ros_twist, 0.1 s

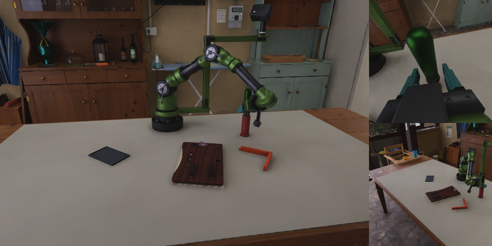R 176 370 134, -87 0 -49, -1 100 0, 60. Camera 1257 -93 507, -92 14 -36, 15 99 0

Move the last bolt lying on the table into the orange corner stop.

twist: {linear: {x: 0.036, y: 0.000, z: 0.015}, angular: {x: 0.00, y: 0.00, z: 0.00}}
gripper: {position: 0.060}
